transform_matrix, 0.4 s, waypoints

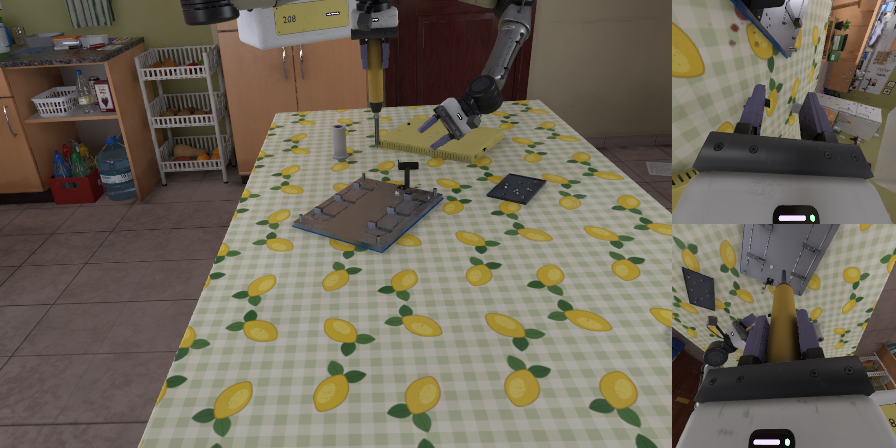R 424 -16 336, 0 1 -100, -50 -87 0, 31. L 351 182 107, -22 -81 -54, -43 -41 80, 44. Base. Camera 1434 -613 571, -80 38 -47, 46 89 -6
right matrix: 0.867 -0.499 -0.005 0.424 -0.499 -0.867 0.008 -0.016 -0.008 -0.004 -1.000 0.336; gripper: 0.031
left matrix: 0.876 -0.428 -0.224 0.351 -0.410 -0.414 -0.812 0.182 0.255 0.803 -0.538 0.107; gripper: 0.044
base: 0.000 0.000 0.000

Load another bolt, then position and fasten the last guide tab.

right matrix: 0.765 -0.644 0.000 0.445 -0.644 -0.765 0.001 -0.112 -0.001 -0.001 -1.000 0.333; gripper: 0.000
left matrix: 0.920 0.256 -0.297 0.327 -0.047 -0.680 -0.732 0.178 -0.389 0.687 -0.613 0.099
base: -0.001 0.000 0.000
